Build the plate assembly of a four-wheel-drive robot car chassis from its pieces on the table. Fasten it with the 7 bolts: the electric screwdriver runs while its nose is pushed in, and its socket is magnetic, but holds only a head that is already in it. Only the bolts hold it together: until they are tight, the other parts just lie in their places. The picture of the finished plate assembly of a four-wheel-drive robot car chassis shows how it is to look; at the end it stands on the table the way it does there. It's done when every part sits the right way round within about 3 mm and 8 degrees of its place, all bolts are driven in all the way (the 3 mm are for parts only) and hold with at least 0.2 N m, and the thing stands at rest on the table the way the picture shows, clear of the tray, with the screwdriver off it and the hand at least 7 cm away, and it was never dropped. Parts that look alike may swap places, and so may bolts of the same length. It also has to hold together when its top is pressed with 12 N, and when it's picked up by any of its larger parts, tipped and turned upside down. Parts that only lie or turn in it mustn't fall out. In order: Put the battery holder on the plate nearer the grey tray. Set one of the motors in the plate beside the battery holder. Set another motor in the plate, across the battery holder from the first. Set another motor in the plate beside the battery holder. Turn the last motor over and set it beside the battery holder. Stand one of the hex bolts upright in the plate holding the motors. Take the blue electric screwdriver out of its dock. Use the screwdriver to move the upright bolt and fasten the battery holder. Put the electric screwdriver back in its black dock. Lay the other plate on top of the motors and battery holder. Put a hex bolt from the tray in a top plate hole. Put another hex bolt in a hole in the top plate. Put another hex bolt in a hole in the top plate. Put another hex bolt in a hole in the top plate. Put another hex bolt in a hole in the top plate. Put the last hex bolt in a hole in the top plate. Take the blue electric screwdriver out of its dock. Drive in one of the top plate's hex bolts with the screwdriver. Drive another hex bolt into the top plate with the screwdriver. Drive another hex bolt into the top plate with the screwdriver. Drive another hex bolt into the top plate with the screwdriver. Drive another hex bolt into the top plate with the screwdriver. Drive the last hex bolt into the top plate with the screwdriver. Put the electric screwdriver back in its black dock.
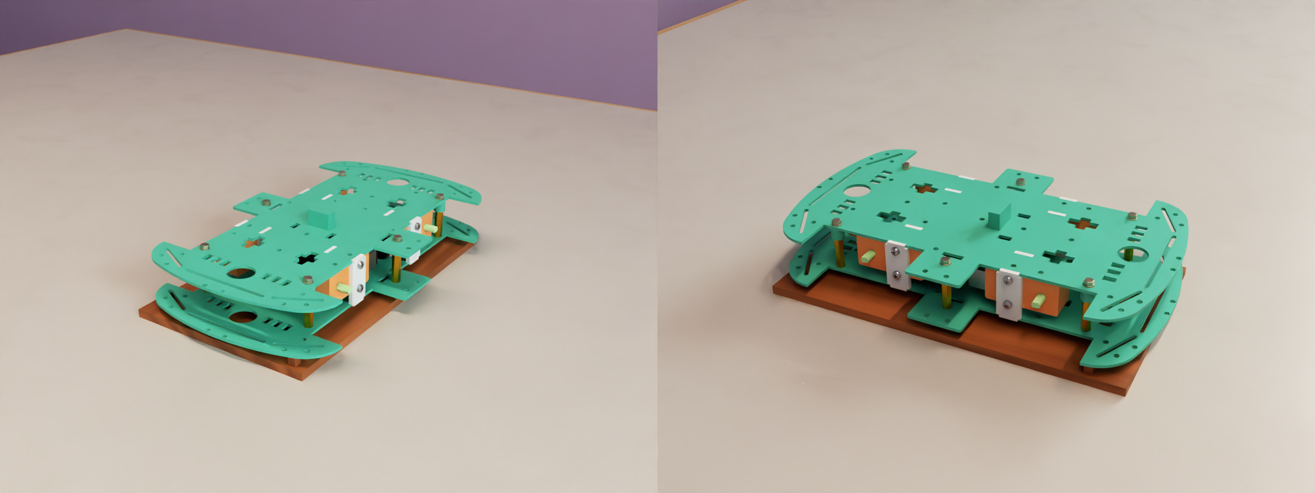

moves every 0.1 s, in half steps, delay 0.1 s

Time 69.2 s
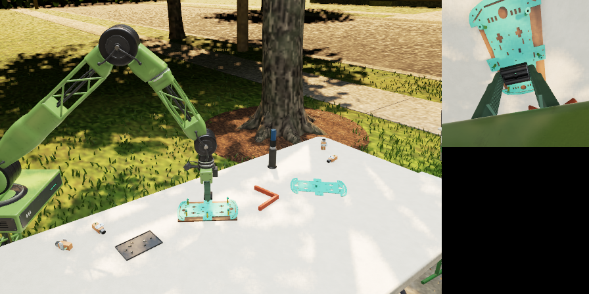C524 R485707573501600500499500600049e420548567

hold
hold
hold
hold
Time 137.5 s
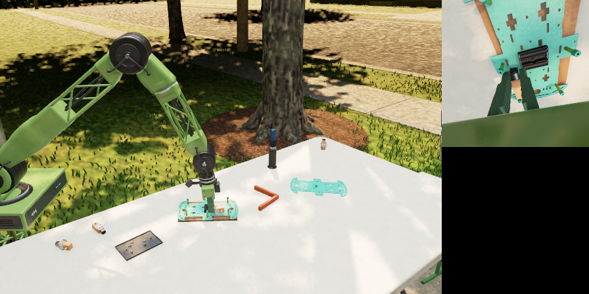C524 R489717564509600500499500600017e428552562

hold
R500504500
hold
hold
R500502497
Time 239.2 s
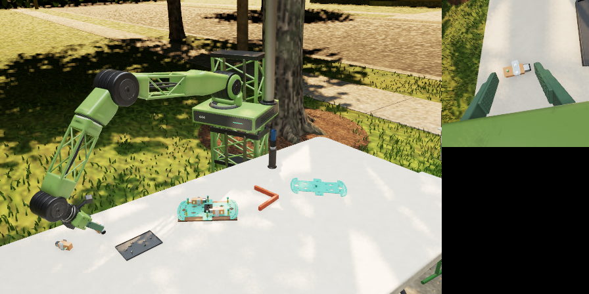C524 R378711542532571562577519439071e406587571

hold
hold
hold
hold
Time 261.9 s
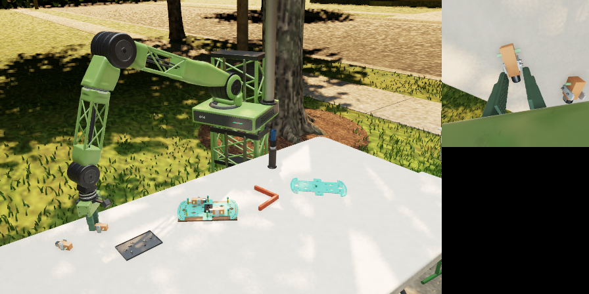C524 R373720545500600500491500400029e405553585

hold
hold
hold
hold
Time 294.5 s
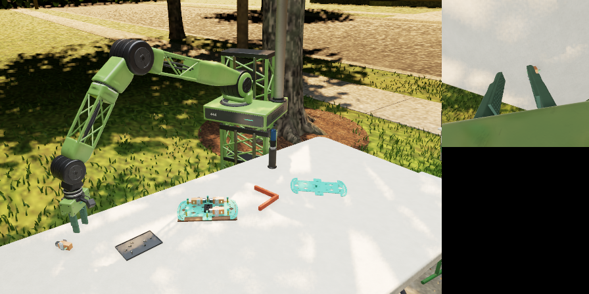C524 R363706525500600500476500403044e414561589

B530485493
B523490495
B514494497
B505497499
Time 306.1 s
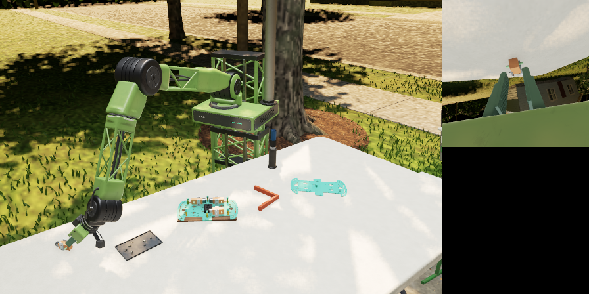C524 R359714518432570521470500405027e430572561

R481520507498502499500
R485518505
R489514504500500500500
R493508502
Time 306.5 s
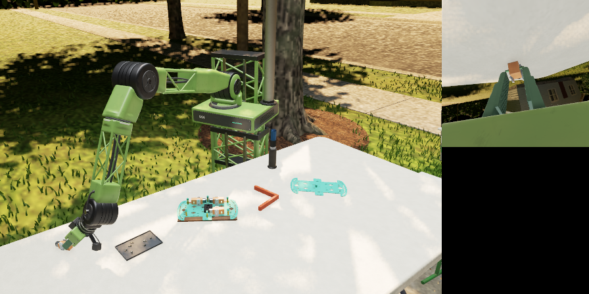C524 R355718520432571521469500405027e427576561

R496504502
R497500500
R498500499500500500480
hold
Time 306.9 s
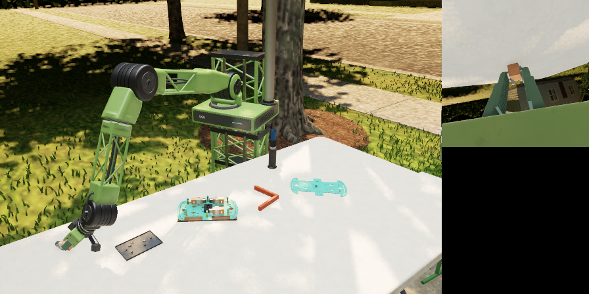C524 R354719520432571521469500405027e426577561

hold
hold
hold
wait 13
R502494501
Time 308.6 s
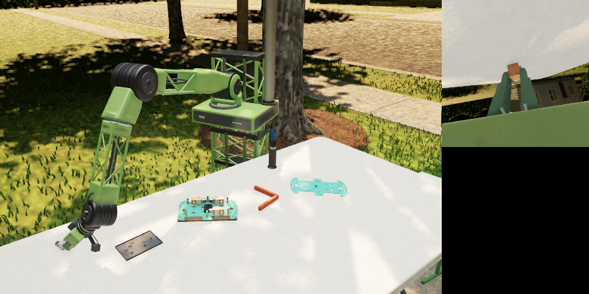C524 R354719520432571521469500405018e426577561

R502488501
R500480500498500493500
R497478500496500486500
R499480502493500478500
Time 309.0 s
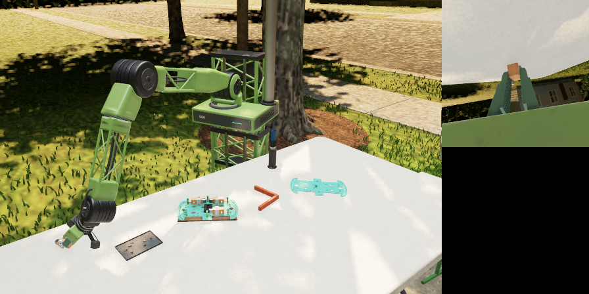C524 R354715520436574520469500405018e425572563

R500484500491500468500
R500488500488500463500
R498492499487500460500
R501494498489500461500
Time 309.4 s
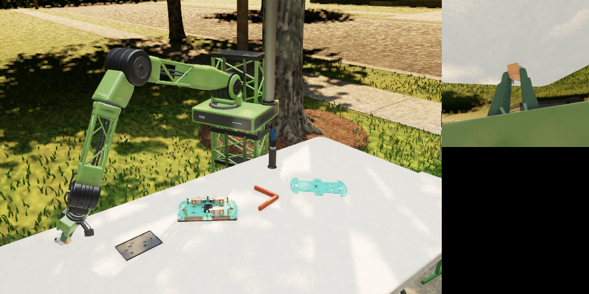C524 R354712520457589514470500405018e418564570

R500494500488500463500
R501492498488500465500
R500490497488500465500
R501492498488500463500
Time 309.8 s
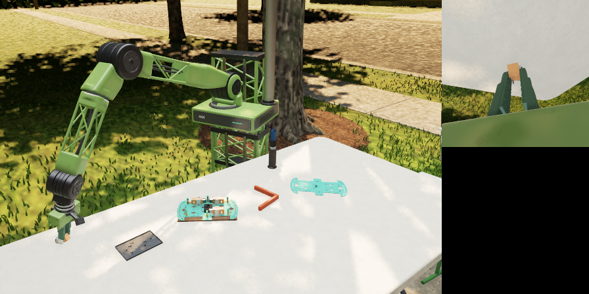C524 R354711520482598506470500405018e410561577

R500490500488500463500
R501490498487500460500
R503492497486500456500
R500494497484500451500
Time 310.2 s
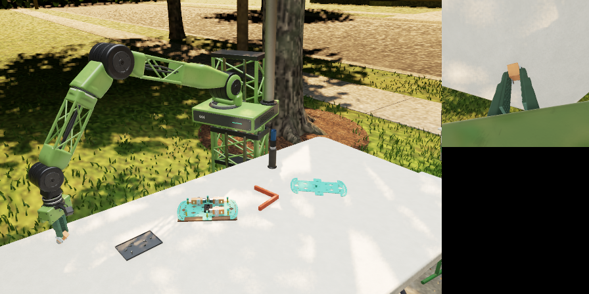C524 R354709520511599497470501405018e399564584

R500494497482500447500
R501496498482500447500
R500498500483500450500
R498500499483500453500
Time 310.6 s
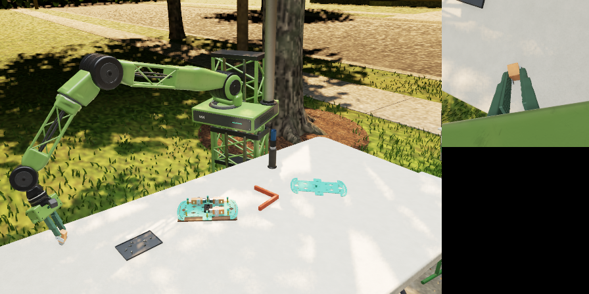C524 R354708520547587485470500405018e386577591

R498502499486500458500
R500502500489500467500
R500500500493500478500
R500500500496500489500
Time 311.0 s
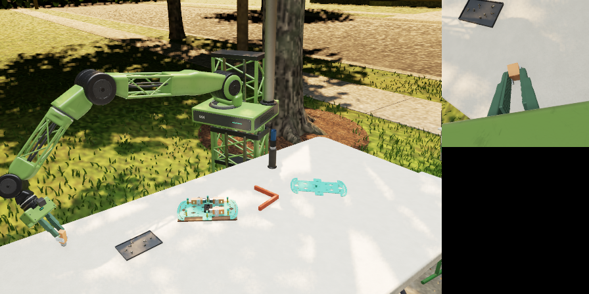C524 R354708520566572479470500405018e379591594

R502502501
hold
hold
hold
hold
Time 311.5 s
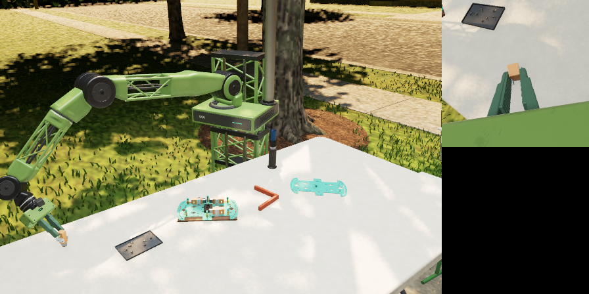C524 R354708520567571479470500405018e379592594

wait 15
R500504500
R500508500
R500512500
R500510500
R500508500
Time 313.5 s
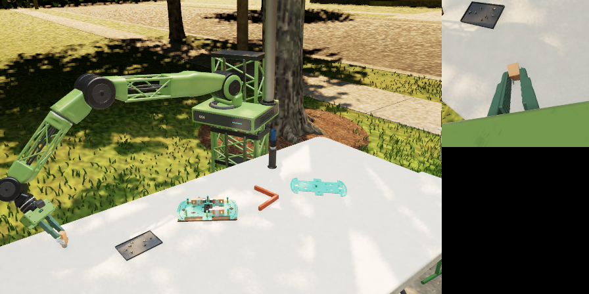C524 R354710520567571479470500405018e378594594

hold
R500502500501500498515
R500500500501500498509
hold
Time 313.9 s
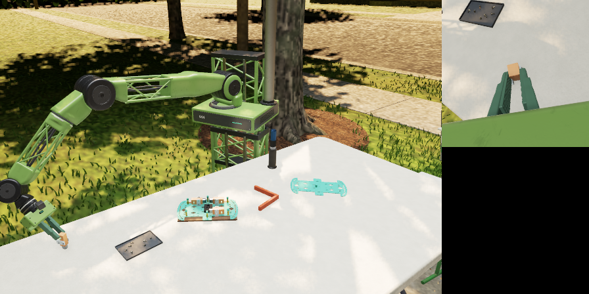C524 R354711520568571479470500405025e378595594

hold
hold
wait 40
R494496500
R489490504
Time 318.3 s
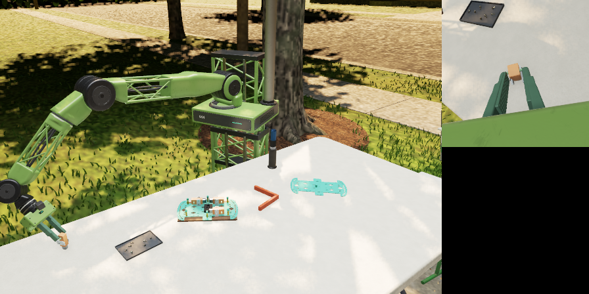C524 R354711520568571479470501405027e378595594

R485482505502500504500
R483476504502500510500
R489474504505500518500
R495478503509500529500
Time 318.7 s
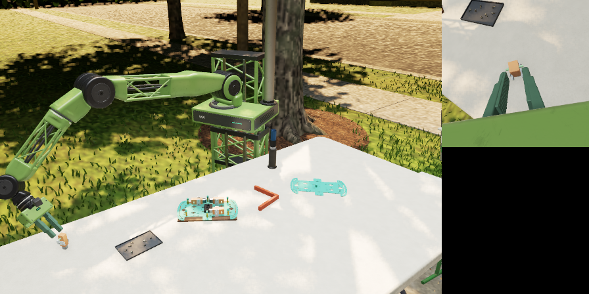C524 R351708521565573480470500405027e378591595

R503486500513500540500
R510494498516500549500
R513502498517500550500
R513502498516500551500
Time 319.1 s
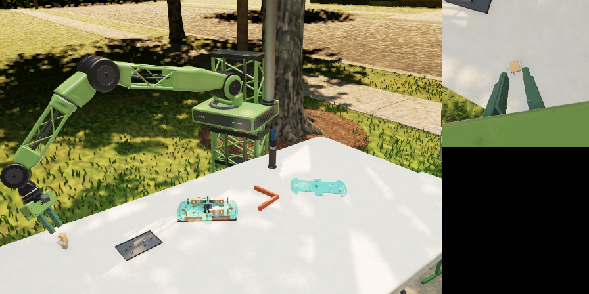C524 R352704521538592488469500405027e390569590

R508504499516500551500
R510502498517498550500
R508502497516498546500
R508500497513500543500
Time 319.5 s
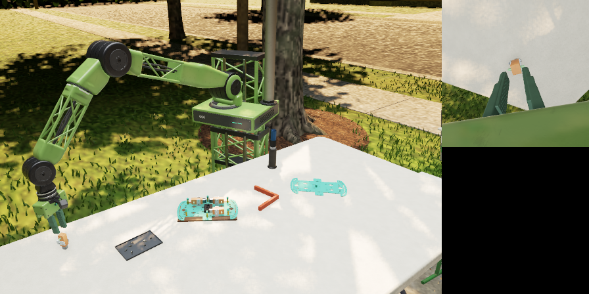C524 R353705521507600498470500405027e401560584

R507500498513500540500
R507500498512500537500
R506500500512500537500
R506500500511500536500
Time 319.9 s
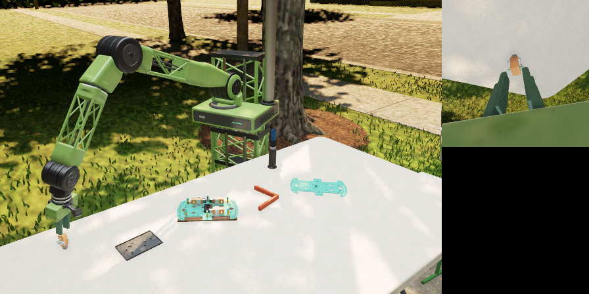C524 R355705520477597507470500405027e413556578

R508502497512500537500
R507504498514500539500
R508506497513500540500
R507506498513500540500
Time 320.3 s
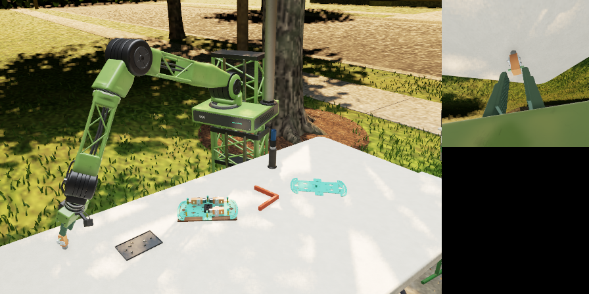C524 R357705519449585516470500405027e425559568

R505506497511500533500
R505504497507500522500
R501500498504500514500
hold
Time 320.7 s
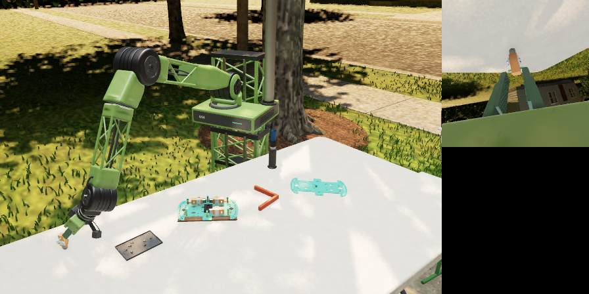C524 R358705519433571521470500405027e430565563

hold
hold
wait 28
R500502500
R497506503
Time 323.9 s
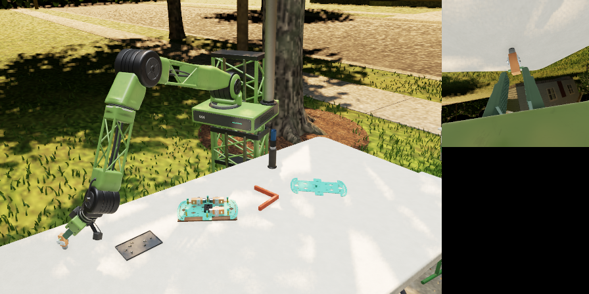C524 R358706519432570521470499405027e430565563

R492512503
R485516505500502500500
R482518505
R485516505
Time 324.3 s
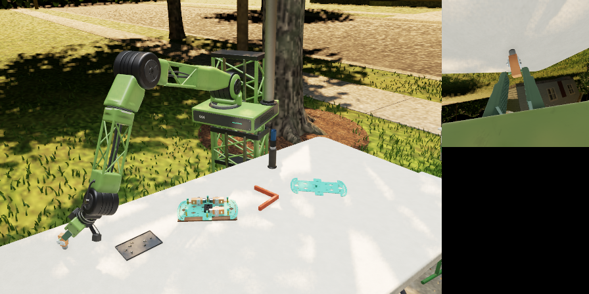C524 R356709519432570522469500405027e428568563

R488514505
R492510503
R496506502
hold
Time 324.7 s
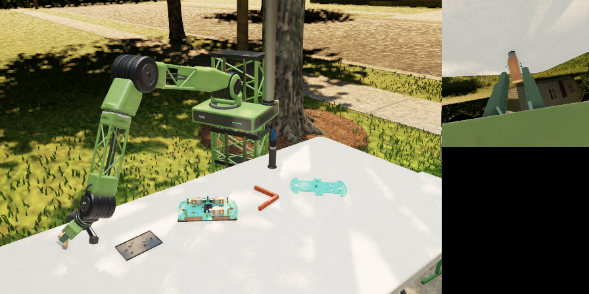C524 R353711520432570522469500405027e427570563

R500500500500500500481
hold
hold
hold
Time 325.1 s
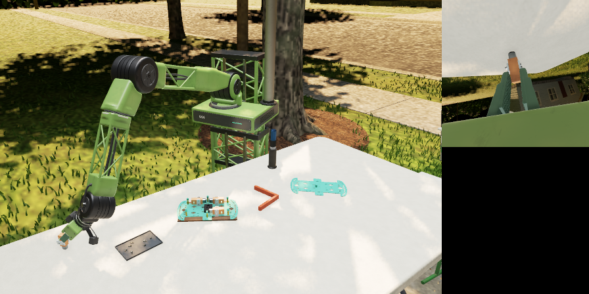C524 R353711520432570522469500405018e427571563

hold
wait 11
R500496500
R500490500
R499486502498500496500
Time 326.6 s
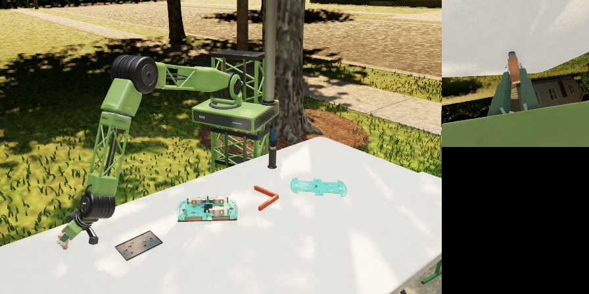C524 R353711520432570522469500405018e427570563

R499484502496500489500
R497484500493500481500
R497488500491500471500
R497494500489500464500
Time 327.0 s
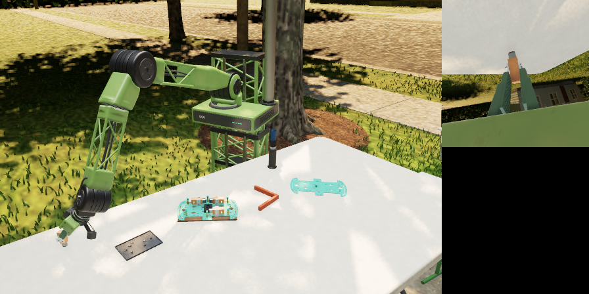C524 R353708520440578519469499405018e423563568

R497502500489500461500
R497504500489500461500
R497504500488500463500
R500504500488500463500
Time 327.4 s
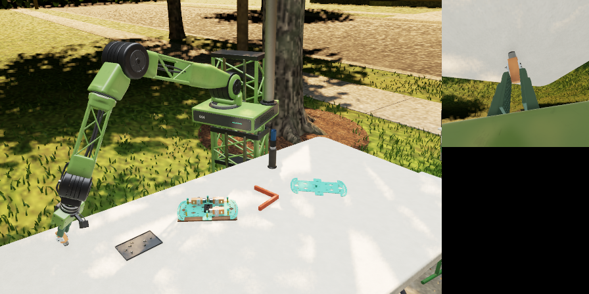C524 R352708521464593512469501405018e414559575

R500504500488500465500
R498506499488500465500
R498506499488500463500
R498508499487500460500
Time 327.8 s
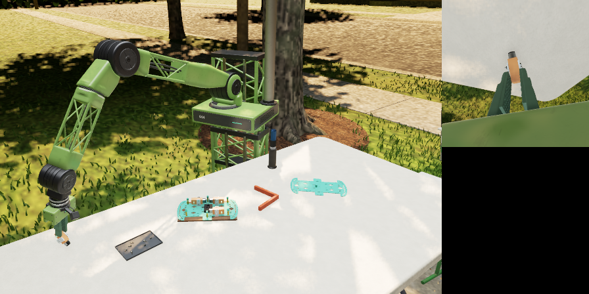C524 R352709521489599504469500405018e405561581

R500510500486500456500
R498510499484500451500
R498510499483500450500
R497510497483500450500
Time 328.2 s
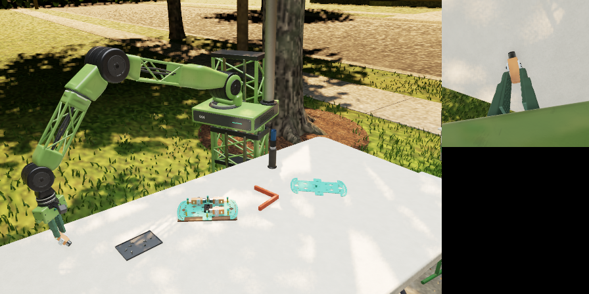C524 R352711521518598495470501405018e395568586

R497510500484500449500
R497510500484500451500
R497508500484500457500
R496504502486500464500
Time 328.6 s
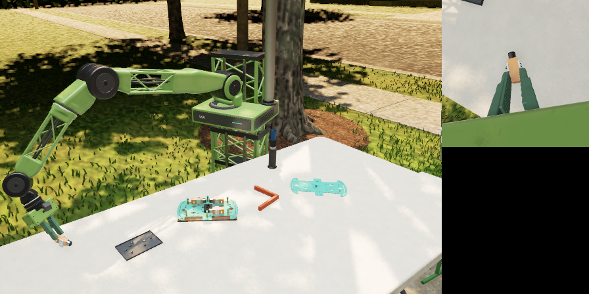C524 R351713521554582483470500405018e380589593

R496504502491500474500
R499502502495500485500
hold
hold
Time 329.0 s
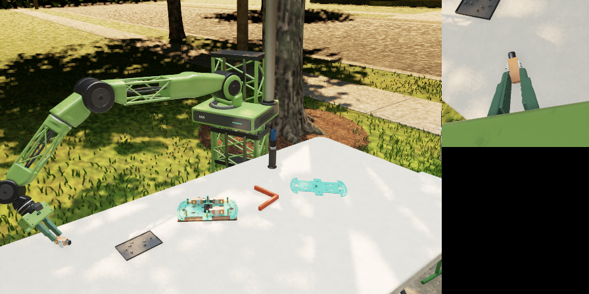C524 R351714521567571478470499405018e376598595

hold
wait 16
R500502500
R500504500501500498500
R500506500
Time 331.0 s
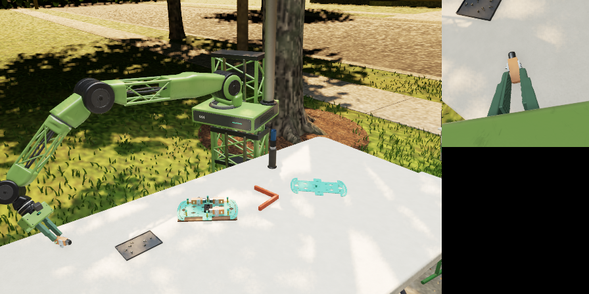C524 R351714521567571479470500405018e376599595

R500508500
R500510500
R500508500
R500506500
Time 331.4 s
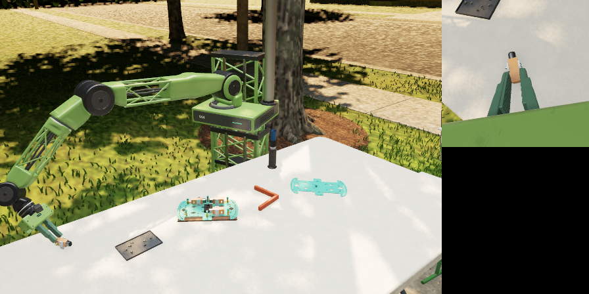C524 R351716521567571479470500405018e376600595

hold
R498500499500500500515
R500500500500500500509
R500500500
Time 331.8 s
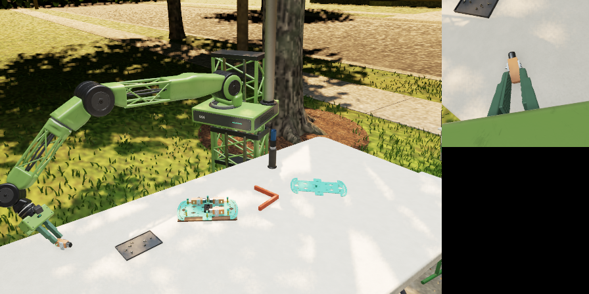C524 R351716521567571479470500405028e376601595

hold
R500500500
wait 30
R500498500
R496496502
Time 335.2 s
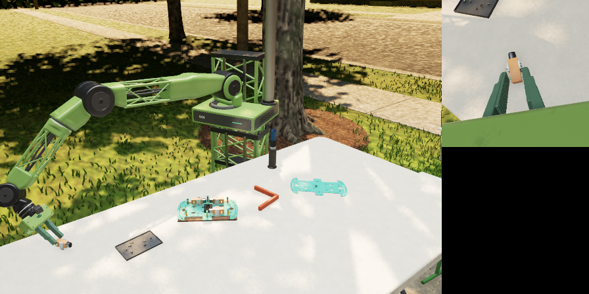C524 R351716521567571479470500405027e376601595

R490490502
R486484504500500503500
R486480504502500507500
R492480503504500514500
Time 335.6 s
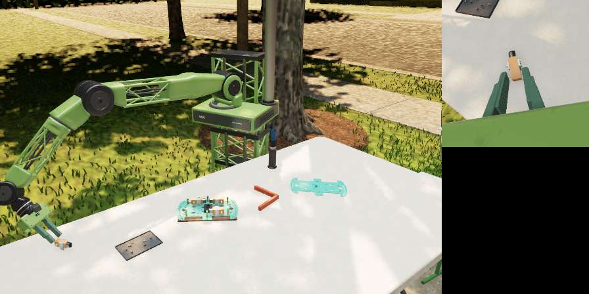C524 R349714522567572479470500405027e376599596

R500484500509500524505
R513492498511500533500
R519498493513500540500
R522504493514500544497
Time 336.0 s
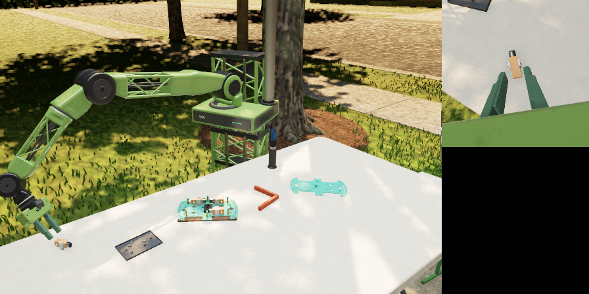C524 R349711522554583483470500405032e381586594

R525506493516500546500
R525508496516498546500
R522506496514498542500
R517504496512500537500
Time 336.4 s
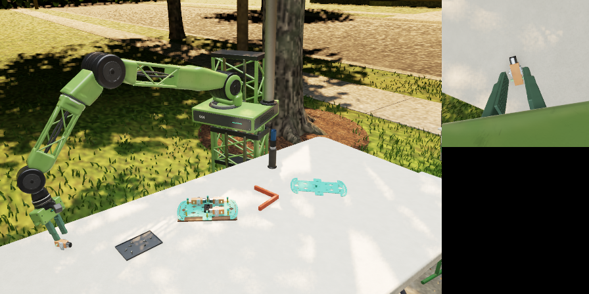C524 R354712520520598494470500405029e397567584

R514502496509500529500
R511500496507500519500
R506502500504500511500
hold
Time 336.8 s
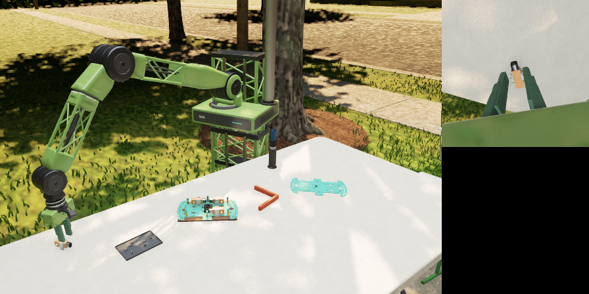C524 R357712519501600499470500405029e404563580

hold
R498498499502500501500
hold
R500500500
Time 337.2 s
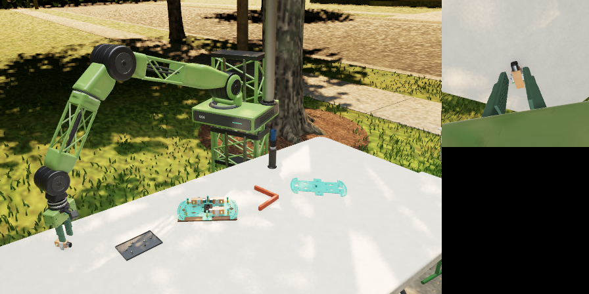C524 R357712519500600500470500405029e405563580

hold
hold
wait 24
R500504500
R500510500
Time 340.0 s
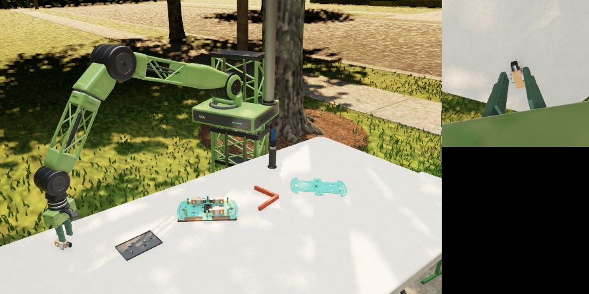C524 R357713519500600500470500405029e405563580

R500518500
R500526500
R500528500
R500524500
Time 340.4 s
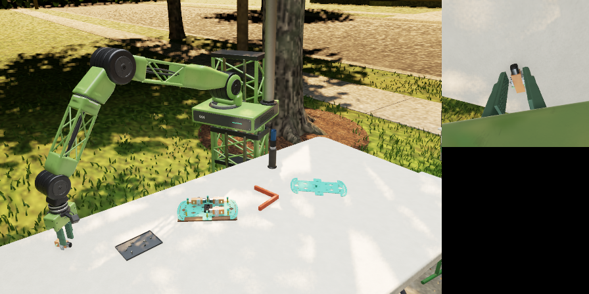C524 R357718519500600500470500405029e404567579

R502516501
R502510501
R500506500
hold
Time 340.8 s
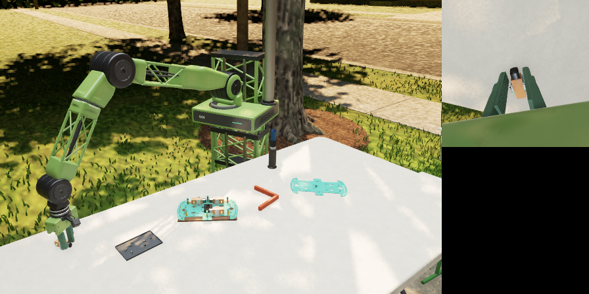C524 R357720519500600500470500405029e403569579

R500502500500500500479
hold
hold
hold
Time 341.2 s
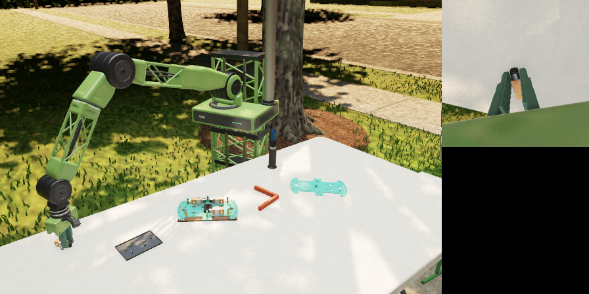C524 R357721519500600500470500405018e403569578

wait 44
R500496500
R500492500
R503484503
R509474505500496500500
